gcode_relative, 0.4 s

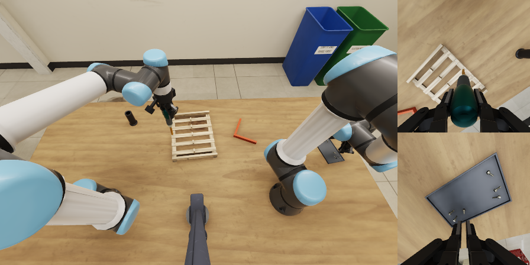R 282 -766 58, -8 -19 -98, 93 -37 -1, 8. L 412 126 230, -1 1 -100, 64 77 0, 37. Camera -91 -2 850, 53 -2 -85, -3 -100 0

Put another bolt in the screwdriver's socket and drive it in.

T1 G91 G1 X0.0 Y0.0 Z-7.4 A0.0 B0.0 C0.5 S8.9
T2 G91 G1 X1.1 Y0.8 Z-6.1 A0.0 B0.0 C0.0 S27.3
